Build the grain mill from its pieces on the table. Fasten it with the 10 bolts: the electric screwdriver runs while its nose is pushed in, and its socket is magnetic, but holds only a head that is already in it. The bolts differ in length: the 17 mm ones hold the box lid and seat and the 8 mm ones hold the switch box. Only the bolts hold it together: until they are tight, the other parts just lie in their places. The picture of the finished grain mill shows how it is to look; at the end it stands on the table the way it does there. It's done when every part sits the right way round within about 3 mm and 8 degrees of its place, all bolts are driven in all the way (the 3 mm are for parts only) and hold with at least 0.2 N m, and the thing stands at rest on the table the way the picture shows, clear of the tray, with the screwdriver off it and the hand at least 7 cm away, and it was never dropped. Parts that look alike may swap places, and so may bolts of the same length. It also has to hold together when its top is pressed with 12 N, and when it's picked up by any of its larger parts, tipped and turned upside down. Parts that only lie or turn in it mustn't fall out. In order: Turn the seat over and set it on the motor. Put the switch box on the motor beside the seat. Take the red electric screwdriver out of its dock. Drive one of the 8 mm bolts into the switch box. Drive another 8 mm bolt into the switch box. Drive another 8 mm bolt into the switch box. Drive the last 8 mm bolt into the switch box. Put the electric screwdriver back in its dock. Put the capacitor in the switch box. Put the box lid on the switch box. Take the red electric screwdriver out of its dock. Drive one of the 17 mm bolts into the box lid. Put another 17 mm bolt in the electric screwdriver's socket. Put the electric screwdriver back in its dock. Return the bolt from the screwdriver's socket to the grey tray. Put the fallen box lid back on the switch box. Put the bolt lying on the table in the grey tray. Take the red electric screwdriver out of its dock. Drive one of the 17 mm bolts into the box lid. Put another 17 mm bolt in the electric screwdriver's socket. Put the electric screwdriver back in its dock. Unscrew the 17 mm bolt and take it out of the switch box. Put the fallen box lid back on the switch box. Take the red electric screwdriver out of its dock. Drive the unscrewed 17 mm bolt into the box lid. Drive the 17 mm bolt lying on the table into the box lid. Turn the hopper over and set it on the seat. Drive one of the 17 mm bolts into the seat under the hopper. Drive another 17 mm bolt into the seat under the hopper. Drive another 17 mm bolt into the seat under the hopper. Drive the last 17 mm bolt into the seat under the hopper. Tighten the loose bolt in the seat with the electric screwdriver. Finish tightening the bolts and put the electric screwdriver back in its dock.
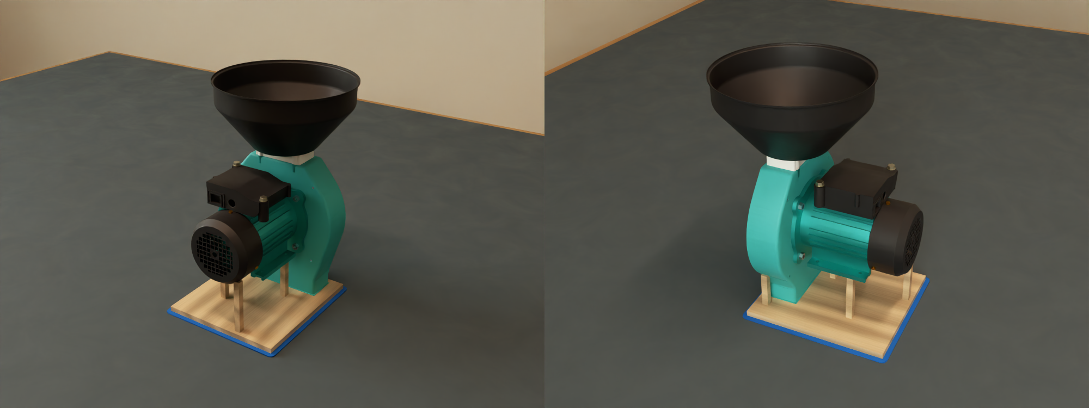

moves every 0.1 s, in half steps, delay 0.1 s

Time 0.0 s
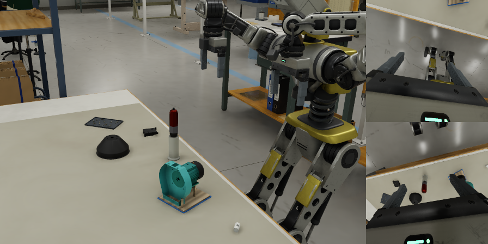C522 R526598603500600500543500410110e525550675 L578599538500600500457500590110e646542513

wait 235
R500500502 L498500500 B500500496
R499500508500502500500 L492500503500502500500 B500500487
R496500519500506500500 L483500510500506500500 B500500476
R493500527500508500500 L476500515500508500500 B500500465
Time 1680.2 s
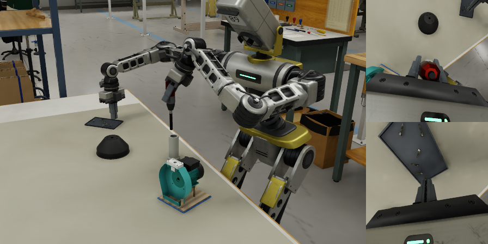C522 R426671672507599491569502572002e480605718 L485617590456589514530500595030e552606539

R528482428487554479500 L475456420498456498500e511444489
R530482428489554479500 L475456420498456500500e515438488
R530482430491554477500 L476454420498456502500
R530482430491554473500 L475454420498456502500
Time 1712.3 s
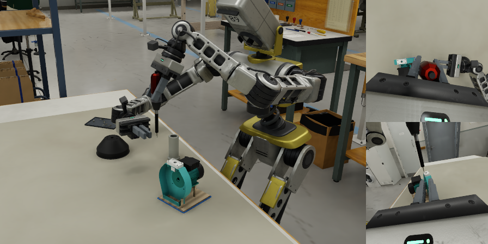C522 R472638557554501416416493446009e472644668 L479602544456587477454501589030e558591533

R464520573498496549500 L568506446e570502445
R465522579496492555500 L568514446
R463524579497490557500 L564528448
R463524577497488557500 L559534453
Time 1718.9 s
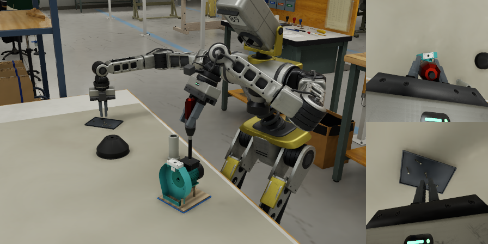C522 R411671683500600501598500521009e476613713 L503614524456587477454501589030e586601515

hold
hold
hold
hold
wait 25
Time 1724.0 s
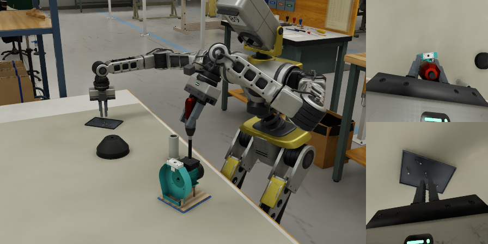C522 R411671683500600501598500521009e476613713 L503614524456587477454501589030e586601515

hold
hold
hold
hold
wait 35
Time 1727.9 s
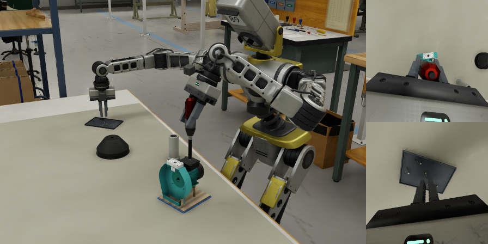C522 R411671683500600501598500521009e476613713 L503614524456587477454501589030e586601515

hold
hold
hold
hold
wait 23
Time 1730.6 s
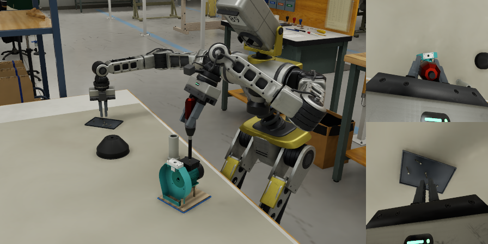C522 R411671683500600501598500521009e476613713 L503614524456587477454501589030e586601515

hold
hold
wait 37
R500510498 L502502502
R500522498 L502504502
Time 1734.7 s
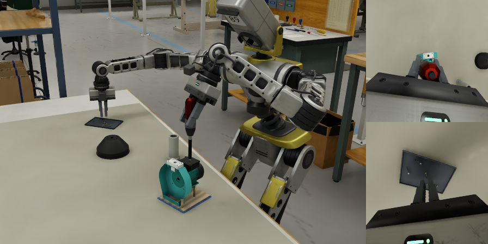C522 R411672683500600501598500521009e476613713 L503614524456587477454501589030e587601515

R500530500 L502506502
R498530500 L502506500
R500524500 L500506500
R500518498 L500504500
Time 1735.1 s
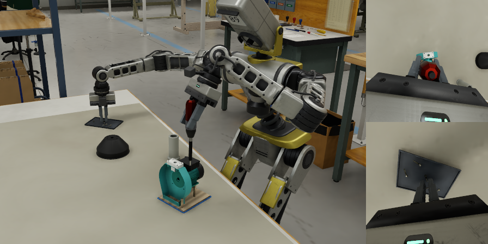C522 R411678683501600501598499521009e476615712 L503615524456587477454501589030e587602515

R500514500
R498512500 L500504500
hold
hold
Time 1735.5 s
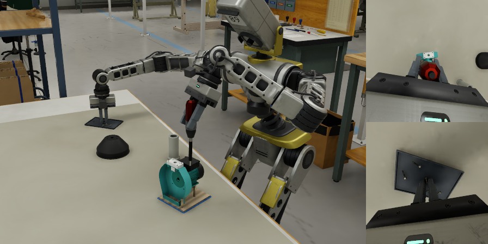C522 R411680683500600501598500521008e476616712 L504616524456587477454501589030e587602515

hold
hold
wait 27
L500502500
L500498500
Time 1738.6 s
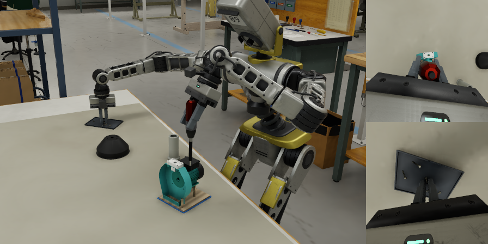C522 R411680683500600501598500521008e476616712 L504616524456587477454501589030e587602515

L500496500
hold
hold
hold
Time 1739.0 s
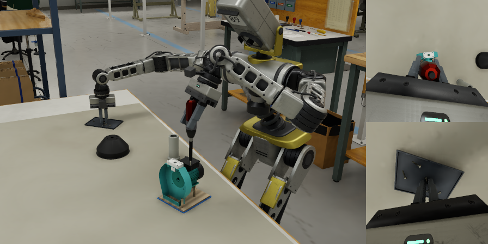C522 R411680683500600501598500521008e476616712 L504615524457587477454501589030e587602515

L500500500
L500504500
L500504500
hold
hold
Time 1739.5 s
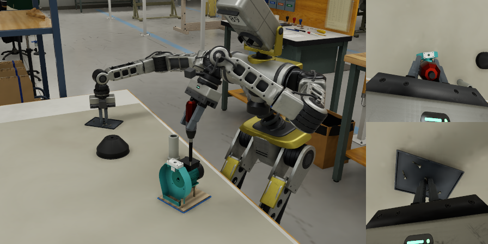C522 R411680683500600501598500521008e476616712 L504616524456587477454501589030e587602514

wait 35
L498500500
R500502500 L498502500
L498506502
R500502498500502500497 L498508502
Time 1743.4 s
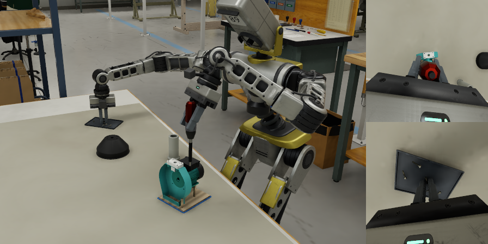C522 R411680683500600501598500521008e476616712 L503617524456587477454501589030e587603514

L500508500
L500504500
L500502500
hold
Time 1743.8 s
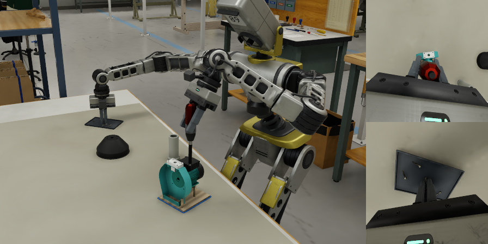C522 R411680683500600501598500520002e476616712 L503618524456587477454501589030e587603514

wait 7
R500498500
R500484500
R500470502
R500466502
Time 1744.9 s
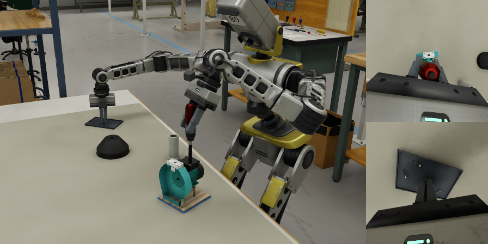C522 R411678683500600501598500521002e476616712 L503618524457587477454501589030e587603514

R500468500
R500482500
hold
hold
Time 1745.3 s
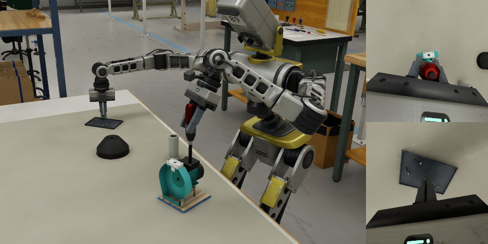C522 R411673683500600501598500521002e476614713 L503618524457587477454501589030e587603514

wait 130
L500504500
L500508500
L500512500
L500512500
hold
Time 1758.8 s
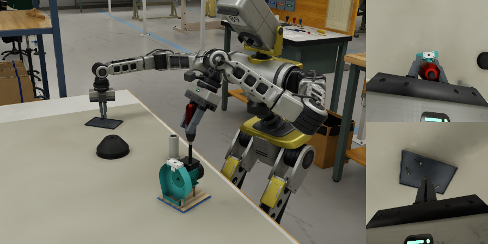C522 R411673683500600501598500521002e476614713 L503619524456587476454501589030e588604514

L498510498
hold
hold
hold
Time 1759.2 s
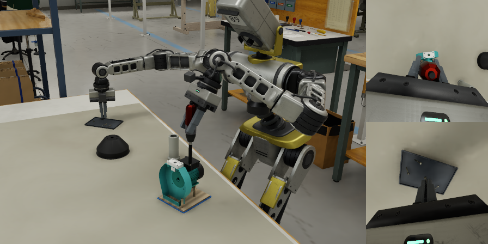C522 R411673683500600501598500521002e476614713 L503619524456587477454501589030e588604514

hold
hold
hold
hold
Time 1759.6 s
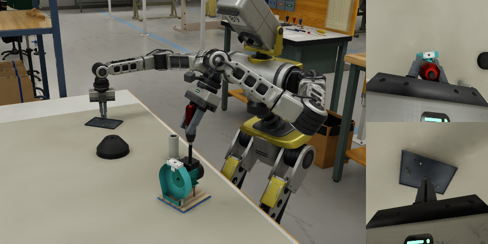C522 R411673683500600501598500521002e476614713 L503619524456587477454501589030e588604514

hold
hold
hold
hold
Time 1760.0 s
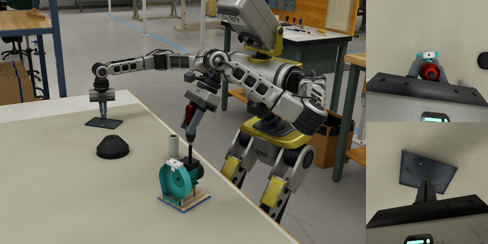C522 R411673683500600501598500521002e476614713 L503619524456587477454501589030e588604514

L500506500
hold
hold
hold
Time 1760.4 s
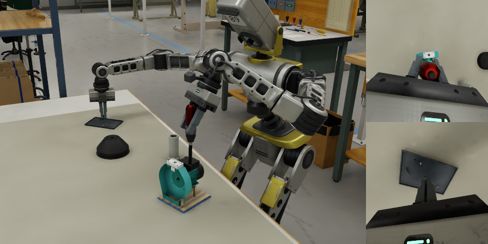C522 R411673683500600501598500521002e476614713 L503619524456587476454501589030e588604514

hold
hold
hold
hold
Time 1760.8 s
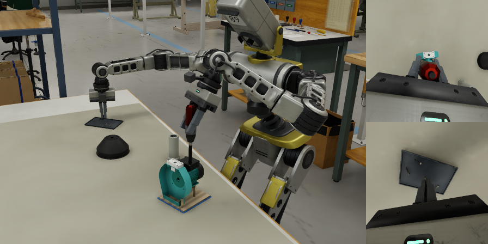C522 R411673683500600501598500521002e476614713 L503619524456587476454501589030e588604514

hold
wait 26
L498504500
L498500500
L500500500
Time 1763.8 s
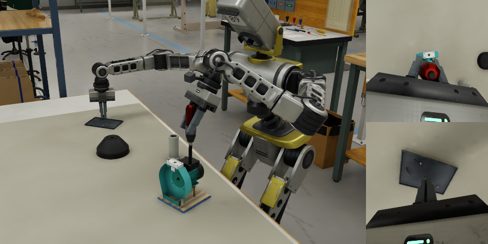C522 R411673683500600501598500521002e476614713 L503619524456587476454501589030e587604514

L500500500
hold
hold
hold
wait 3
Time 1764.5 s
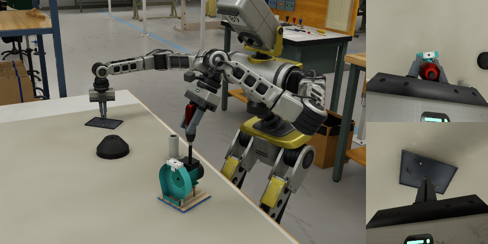C522 R411673683500600501598500521002e476614713 L503619524456587477454501589030e587604514

hold
hold
hold
hold
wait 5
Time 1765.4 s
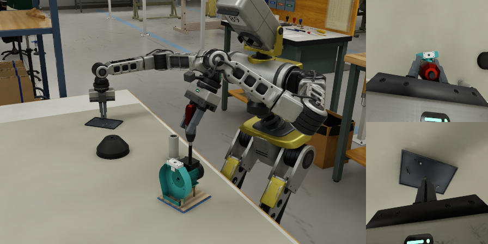C522 R411673683500600501598500521002e476614713 L503619524456587477454501589030e587604514

hold
hold
hold
hold
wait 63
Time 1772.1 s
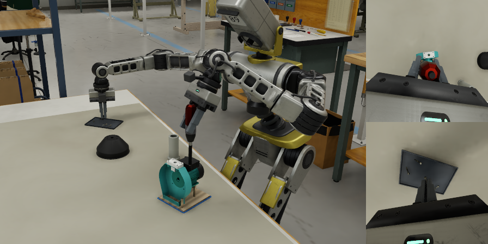C522 R411673683500600501598500521002e476614713 L503619524456587477454501589030e587604514

hold
hold
hold
hold
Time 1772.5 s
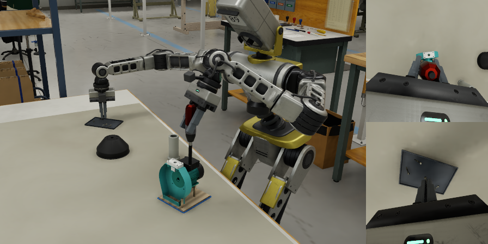C522 R411673683500600501598500521002e476614713 L503619524456587477454501589030e587604514

hold
hold
hold
hold
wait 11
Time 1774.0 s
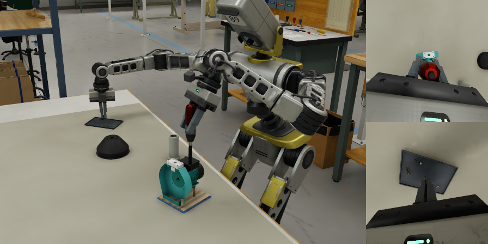C522 R411673683500600501598500521002e476614713 L503619524456587477454501589030e587604514

hold
hold
hold
hold
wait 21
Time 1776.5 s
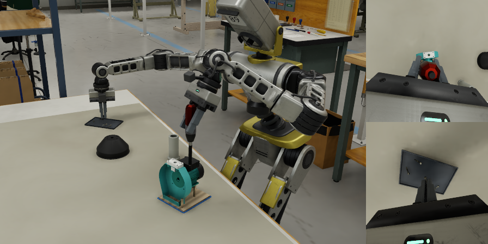C522 R411673683500600501598500521002e476614713 L503619524456587477454501589030e587604514

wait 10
L500498500
L500496500
L500490500
L500484500
L500480502
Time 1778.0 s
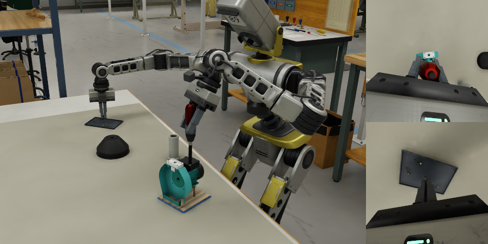C522 R411673683500600501598500521002e476614713 L503617524456587477454501589030e587603514

L500484502
L500488500
L500490500
hold
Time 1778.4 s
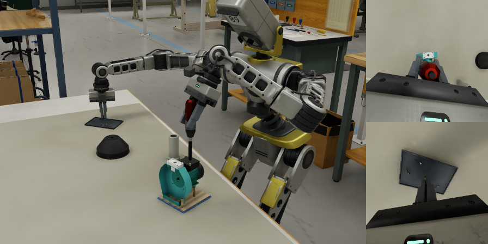C522 R411673683500600501598500521002e476614713 L503615524456587477454501589030e586602515

hold
hold
hold
hold
hold
hold
hold
L502498500
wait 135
R500498498 L498498502
R505496491498506498500 L491494507
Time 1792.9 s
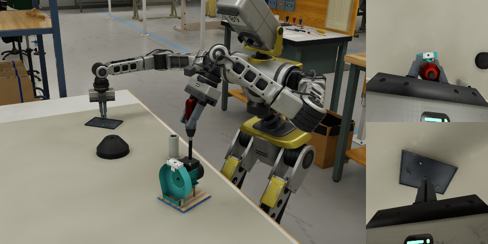C522 R411673683500600501598500521002e476614713 L503615524456587477454501589030e587602515

R512490478494514497500 L482488514
R521484459489524491500 L467476528
R529476440486536488500 L454466540
R537472423484544484500 L441460547
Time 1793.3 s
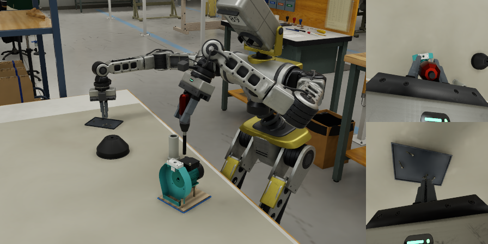C522 R415669674505600493600495502002e476614712 L496610530457587477454501589030e578598518

R542470414482550480500 L434458552
R546470410483552476500 L432456554500500502500
R546470408485554472500e490508485 L432456554
R546470408484554470500 L437464550
